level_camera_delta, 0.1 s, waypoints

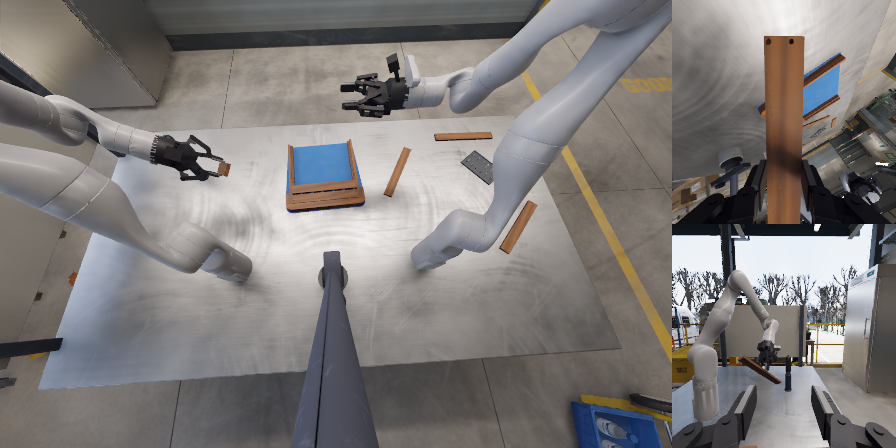R 34 430 530, -100 0 -6, -6 0 100, 57. L -370 573 412, 81 58 2, 28 -43 86, 34. Camera 800, 0 93 36, 100 0 0

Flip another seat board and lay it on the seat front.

R500501500500500500500 L546482520493493488489
